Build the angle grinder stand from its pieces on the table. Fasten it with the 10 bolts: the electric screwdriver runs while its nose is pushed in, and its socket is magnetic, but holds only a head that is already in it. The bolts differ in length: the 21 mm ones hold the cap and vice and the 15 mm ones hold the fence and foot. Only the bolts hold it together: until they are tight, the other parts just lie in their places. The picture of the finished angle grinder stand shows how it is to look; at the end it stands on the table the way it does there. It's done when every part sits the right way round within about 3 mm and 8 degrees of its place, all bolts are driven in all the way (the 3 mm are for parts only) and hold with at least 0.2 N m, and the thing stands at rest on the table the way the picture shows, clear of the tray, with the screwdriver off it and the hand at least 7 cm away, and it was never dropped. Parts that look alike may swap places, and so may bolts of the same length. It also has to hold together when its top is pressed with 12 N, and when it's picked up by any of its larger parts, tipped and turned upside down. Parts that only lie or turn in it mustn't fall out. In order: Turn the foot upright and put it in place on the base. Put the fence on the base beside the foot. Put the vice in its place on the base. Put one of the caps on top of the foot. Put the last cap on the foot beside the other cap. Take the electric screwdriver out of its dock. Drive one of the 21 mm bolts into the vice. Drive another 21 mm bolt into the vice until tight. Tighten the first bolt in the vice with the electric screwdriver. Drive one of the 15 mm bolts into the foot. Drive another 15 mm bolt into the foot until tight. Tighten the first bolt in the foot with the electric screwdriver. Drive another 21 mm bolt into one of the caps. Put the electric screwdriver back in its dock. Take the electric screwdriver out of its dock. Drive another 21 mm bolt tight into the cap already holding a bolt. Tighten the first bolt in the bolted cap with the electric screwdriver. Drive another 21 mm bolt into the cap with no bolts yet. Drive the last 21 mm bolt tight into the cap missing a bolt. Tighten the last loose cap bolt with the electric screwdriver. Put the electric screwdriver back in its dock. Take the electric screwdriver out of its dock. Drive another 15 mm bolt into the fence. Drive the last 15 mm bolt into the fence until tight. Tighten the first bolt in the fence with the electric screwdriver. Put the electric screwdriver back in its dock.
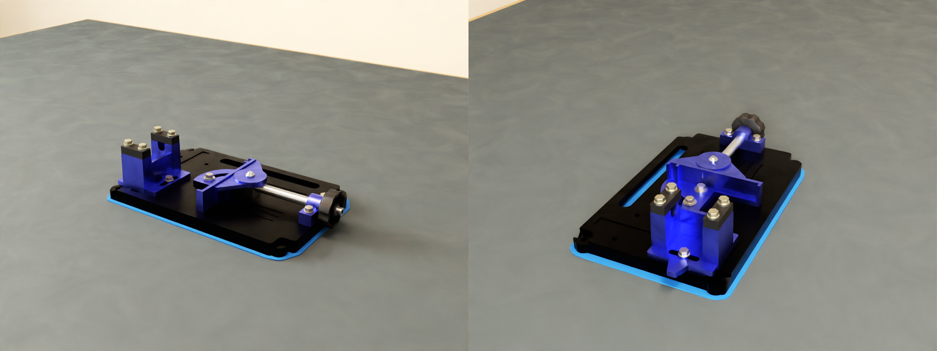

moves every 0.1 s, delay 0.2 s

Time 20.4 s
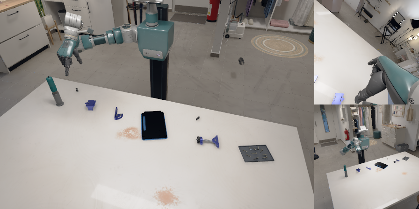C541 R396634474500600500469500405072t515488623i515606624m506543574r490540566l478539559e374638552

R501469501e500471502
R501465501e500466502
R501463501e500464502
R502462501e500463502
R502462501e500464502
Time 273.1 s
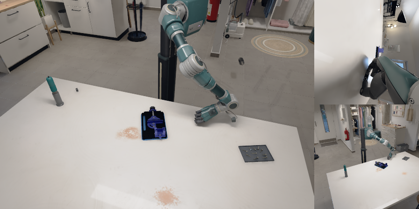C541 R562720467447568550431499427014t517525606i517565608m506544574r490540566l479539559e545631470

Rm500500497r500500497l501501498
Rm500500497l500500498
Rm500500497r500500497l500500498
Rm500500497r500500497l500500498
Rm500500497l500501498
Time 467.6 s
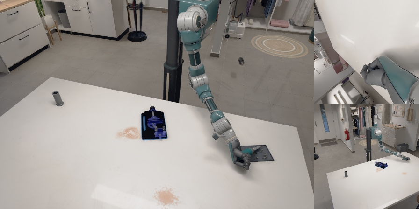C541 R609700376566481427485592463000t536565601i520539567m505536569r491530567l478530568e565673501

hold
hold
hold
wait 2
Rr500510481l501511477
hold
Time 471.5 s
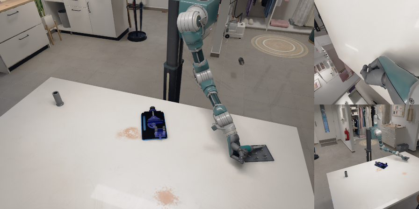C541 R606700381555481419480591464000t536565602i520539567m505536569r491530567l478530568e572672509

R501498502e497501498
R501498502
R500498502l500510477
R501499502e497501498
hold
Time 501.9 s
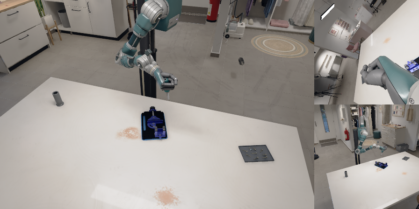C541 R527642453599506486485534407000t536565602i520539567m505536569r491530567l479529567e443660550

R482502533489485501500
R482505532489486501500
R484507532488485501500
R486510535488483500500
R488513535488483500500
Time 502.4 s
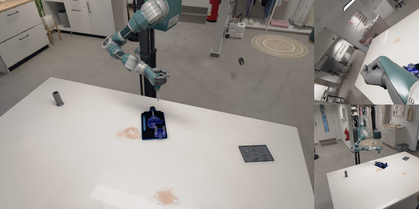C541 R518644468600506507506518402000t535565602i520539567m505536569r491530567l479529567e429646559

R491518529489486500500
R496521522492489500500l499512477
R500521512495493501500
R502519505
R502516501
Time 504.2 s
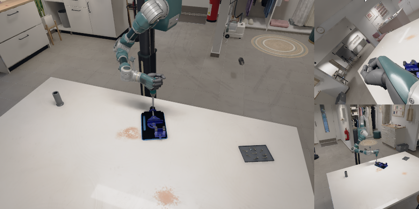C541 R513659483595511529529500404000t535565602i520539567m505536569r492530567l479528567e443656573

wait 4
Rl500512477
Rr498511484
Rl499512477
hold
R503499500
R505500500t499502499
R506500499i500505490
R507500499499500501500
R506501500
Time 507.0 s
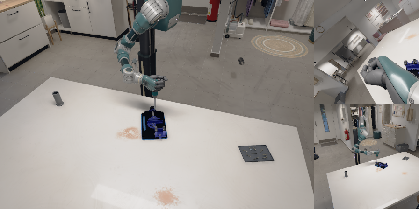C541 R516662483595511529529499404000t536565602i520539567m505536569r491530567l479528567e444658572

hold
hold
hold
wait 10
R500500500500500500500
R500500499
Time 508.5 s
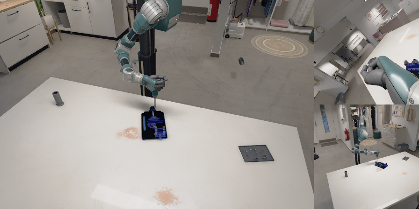C541 R516662483595511529529499404000t536565602i520539567m505536569r491530567l479528567e444658572

R501501499
R503500500
R503500502
R502499504
R500500503
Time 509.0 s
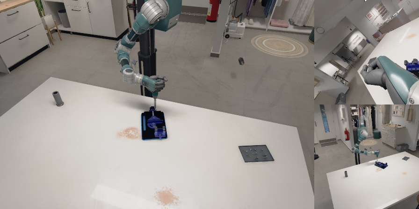C541 R516662482595510529529499404000t536565602i520539567m505536569r491530567l479528566e444658571

R498500502i499506491
R498501499l498512478
R499501498
R501500498
R503500499t498501498l499512478
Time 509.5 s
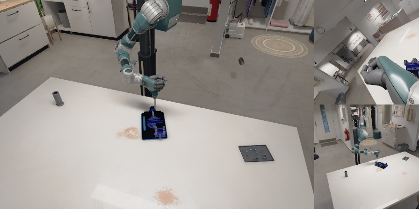C541 R516663482595510529529499404000t536565602i520539567m505536569r491530567l479528566e444658572

R504500501
R504500503
R502500504
R500501504t499501500
R499501502
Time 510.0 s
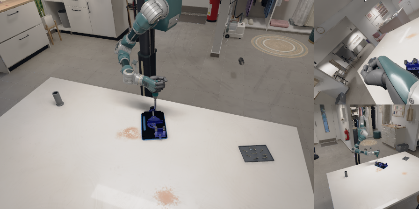C541 R517663483595510529529499404000t535565600i520539567m505536569r491530567l479528567e445658572

R499500499t499501501
R500500498
hold
hold
hold
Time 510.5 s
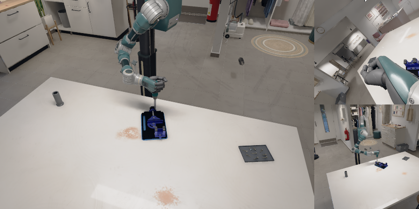C541 R516663483595510529529499404000t535565602i520539567m505536569r491530567l479528567e445658572

Rt499502499
Re517512501
hold
R502497501
R501494501i500505490l500512477
R500495500r499511485
hold
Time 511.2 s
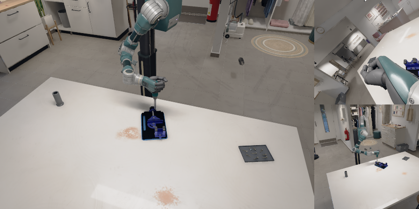C541 R516663483595510529529499404000t535565602i520539567m505536569r491530567l479528566e449661573

R501501499
R501504499
R501505499
R501504500
R501503501t499502499l499512478
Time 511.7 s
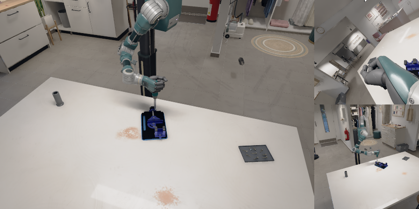C541 R516663482595510529529499404000t536565602i520539567m505536569r491530567l479528567e449662572

hold
R500501501
R500501500
R501501500r498511484
R501501501
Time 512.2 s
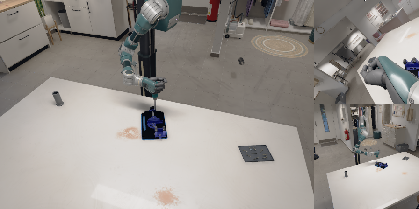C541 R516665482595510529529499404000t536565602i520539567m505536569r491530567l479528567e450662572

R501501501l498512478
R501501501
R501499501t498502499
hold
hold
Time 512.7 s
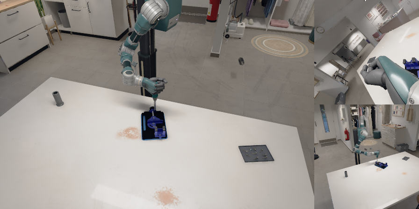C541 R516665482595510529529499404000t536565602i520539567m505536569r491530567l479528566e450662572

Rl499512478
Rr499511484
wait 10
Ri499505490m500507487
hold
hold
hold
R501501501
R501502501
R501503501
R501503500501500500500
R501503500l500512477
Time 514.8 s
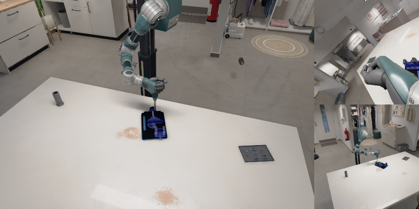C541 R516665482595511529529499404000t535565602i520539567m506536569r491530567l479528567e450662572

R501503500501500499500m500506486
R501504500
hold
R501504501
Rl499512477
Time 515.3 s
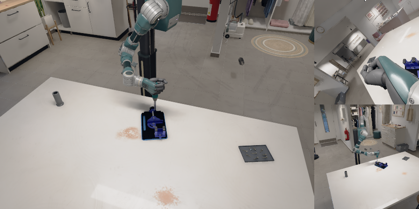C541 R516666482595510529529499404000t535565602i520539567m506536569r491530567l479528566e450662572

hold
hold
hold
hold
hold
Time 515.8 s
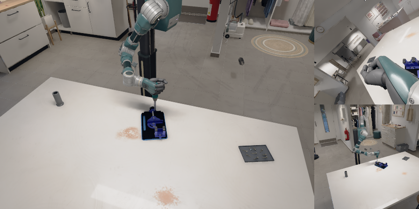C541 R516666482595511529530499404000t535565602i520539567m506536569r491530567l479528566e450662572

hold
R500503500l498512478
hold
Rt499503498
R501503501
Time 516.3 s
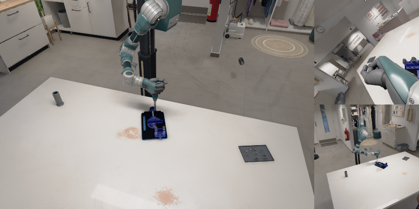C541 R516666482595510529530499404000t535565602i520539567m506536569r491530567l479528566e450662572

hold
Rl499512478
Rt499502499
hold
hold
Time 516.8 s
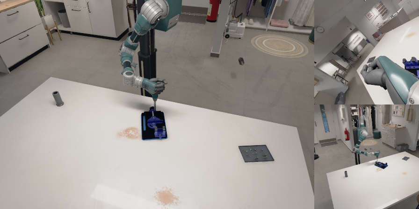C541 R516667482595510529530499404000t536566601i520539567m506536569r491530567l479528566e450662572

hold
hold
hold
hold
hold
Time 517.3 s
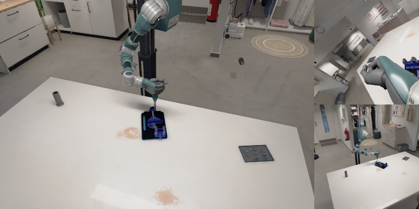C541 R516667482595510529530499404000t536566601i520539567m506536569r491530567l479528566e450662572

Rt498502499
hold
Rm499506485
hold
hold
hold
hold
hold
Rt499501499
Rm500506485
hold
hold
hold
hold
hold
hold
hold
Rt498502500
Ri500505490
hold
hold
hold
Rr498510483
hold
hold
Rt499502498
hold
Rl500512477
Rr499511484
hold
hold
hold
Rl499512478
hold
hold
hold
hold
Rt498502500
Rl498512478
hold
hold
hold
hold
Rl499512478
Rt499502498
hold
Ri499505490
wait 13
R501498500t498501500
R501493500500500500500
R501486500500500501500
R501477500
R501474501
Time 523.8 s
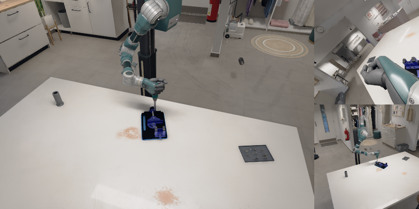C541 R516665482595510529529499404000t535565602i520539567m505536569r491530567l479528566e450662572

R501473501500500500500t499502499
R501478501
R501484501
R501492502
hold
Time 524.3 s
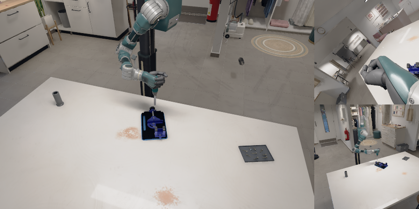C541 R516653482595510529529499404000t535565602i520539567m505536569r491530567l479528566e446659571

hold
hold
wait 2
B501500500
B504501500
R501499500i500505490r499511485 B511503500
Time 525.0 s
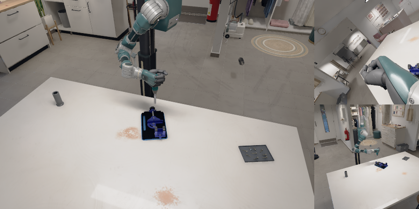C541 R516652482595510529529499404000t535565602i520539567m505536569r491530567l479528566e446659571

B519505500
B527507500
B533509500
B540511500
B545513500
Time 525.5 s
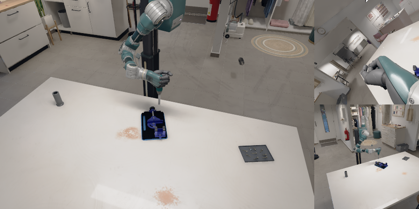C541 R526652479595510529529499404000t535565602i520539567m505536569r491530567l479528566e455659568

B551514500
B556515500
B560516500
B564517500
Rr498511484 B567518500
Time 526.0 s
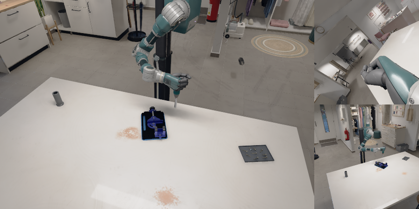C541 R552652471595510529529499404000t535565602i520539567m505536569r491530567l479528566e481659560

B569518499
Rt499503498 B570519499
B571519500
B572520500
B571519500
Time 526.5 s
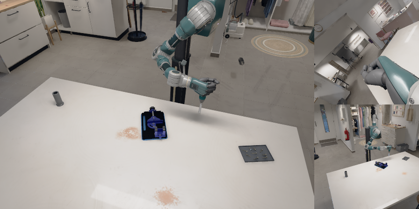C541 R586652460595510529529499404000t536566601i520539567m505536569r491530567l479528566e516659549

B569519499
B566518500
Rt498502499 B563517500
B559516500
B555515500
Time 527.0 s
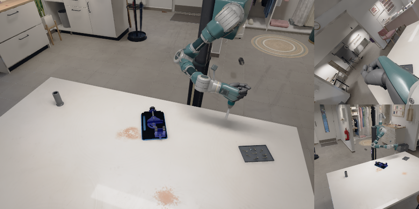C541 R621652449595510529529499404000t536566601i520539567m505536569r491530567l479528566e550659539

B550513500
Rr499511484 B545512500
B538510499
B532509499
B524506500
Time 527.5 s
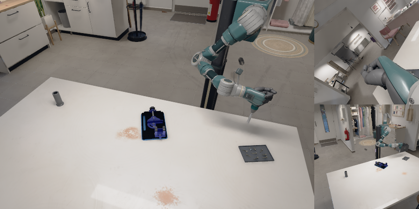C541 R645652441595510529529499404000t535566601i520539567m505536569r491530567l479528566e574659531

B518505500
B510503500
hold
hold
Rt499501500
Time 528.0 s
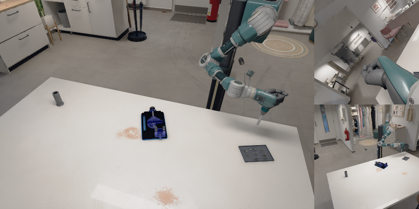C541 R653652439595510529529499404000t535566601i520539567m505536569r491530567l479528566e582659528

hold
hold
hold
hold
hold
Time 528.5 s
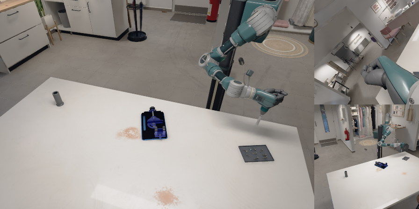C541 R652652439595510529529499404000t536565602i520539567m505536569r491530567l479528566e582659529

hold
hold
hold
Rt499502499
hold
hold
hold
hold
Rt498502498
hold
hold
hold
hold
hold
Rt499502500
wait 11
Rt498502498
hold
hold
hold
hold
hold
hold
hold
R501498501
R501494501
R501489501t499501500
R503484502499500502500
R507482502498501504500
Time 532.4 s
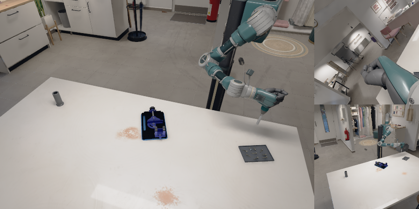C541 R653650439595510529529499404000t535565601i520539567m505536569r491530567l479528566e582659528

R515485501496502509500
R522492500493503514500
R526501496492503517500
R525508491491504518500
R523514487491504518500
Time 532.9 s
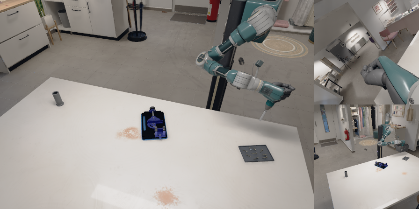C541 R660646439593527524526496404000t535565602i520539567m505536569r491530567l479528566e576655523

R522519486491504518500t499502499
R521523484491504518500
R521527482491504518500
R520531480491504518500
R518534479491504518500
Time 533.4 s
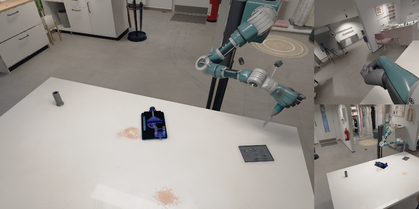C541 R671657430582556512523488403000t536565602i520539567m505536569r491530567l479528566e576657510

R516536479491504518500
R514537479491504518500
R512540479491504518500
R510541479491504518500
R510543480492504518500
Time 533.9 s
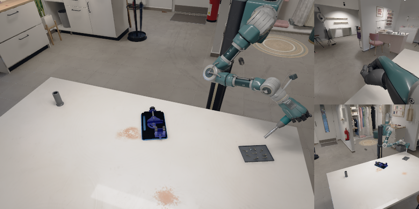C541 R678677419563578498521480404000t536565602i520539567m505536569r491530567l479528566e588665503

R509544481492504517500
R508546483492503517500
R505546486492503516500
R502541492494503513500
R499534497496502509500e513505505
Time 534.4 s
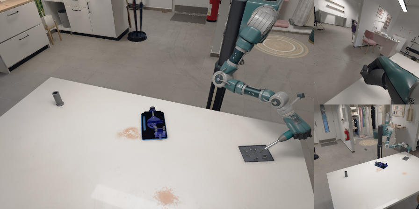C541 R681701408539591484523474406000t536565602i520539567m505536569r491530567l479528566e602672501

R498524500497501505500e502501500
R498515500
R499507501
hold
hold
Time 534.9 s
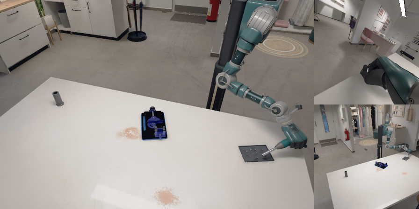C541 R681713407531593479523471407000t536565602i520539567m505536569r491530567l479528566e606673502

Rt498502499
hold
hold
hold
hold
hold
hold
hold
Rt499502499
hold
hold
hold
hold
hold
hold
hold
Rr498511484
hold
Ri499505490
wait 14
Rr499511484
hold
R498499501l500512477
R496500502
R495501503
R496500503l499512478
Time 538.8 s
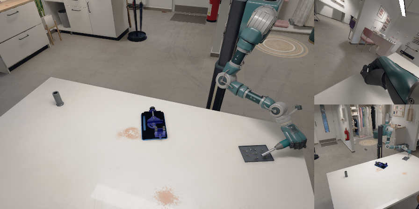C541 R680713407531593479523471407000t535565602i520539567m505536569r491530567l479528566e605673503

R498500502
R499500501
R500502501
R500502502
R500502502
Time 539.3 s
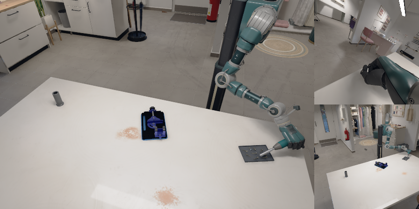C541 R679714407531593479523471407000t535565602i520539567m505536569r491530567l479528566e605673503

R499501501
R499501501
R500501501
Rl498512478
R500500501
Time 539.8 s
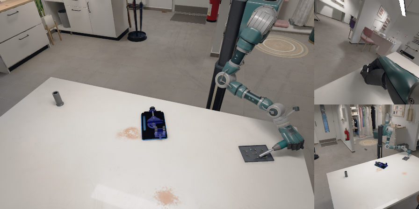C541 R679716407531593479523471407000t535565602i520539567m505536569r491530567l479528566e605673504

R499500501
R500501501
R500501501
R500501502
R500501502l499513479
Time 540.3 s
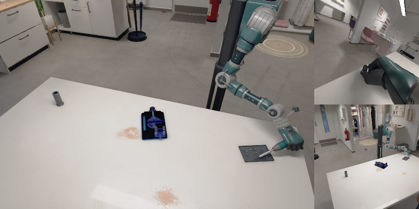C541 R679717407532593479523471407000t535565602i520539567m505536569r491530567l479528566e605673504

R500501501
R500501500
R499501501
R500498501
hold
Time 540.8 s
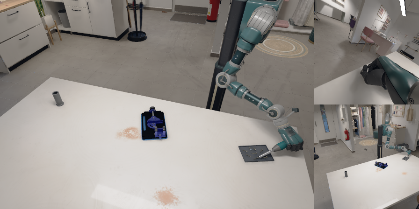C541 R679718407531593479523471407000t535565602i520539567m505536569r491530567l479528566e606673504

R500497501m500506486
hold
hold
hold
hold
hold
hold
hold
hold
hold
Rr498511484
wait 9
R498498501500500500500
R497497500
R496497500
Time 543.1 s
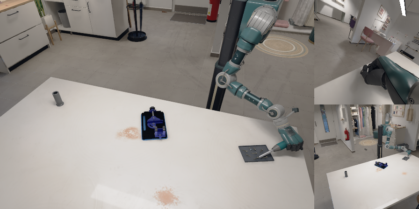C541 R679717407531593479523471407000t535565602i520539567m506536569r491530567l479528566e605673504

R496497500
R497498500
R497498500
R498499500
R498499500
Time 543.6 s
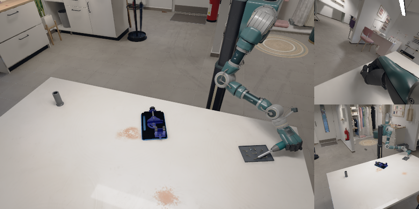C541 R677717407532592479523471407000t535565602i520539567m506536569r491530567l479528566e604673503

R498499499r499511484
R497499499
R496499499l499513479
R495499501
R493499501
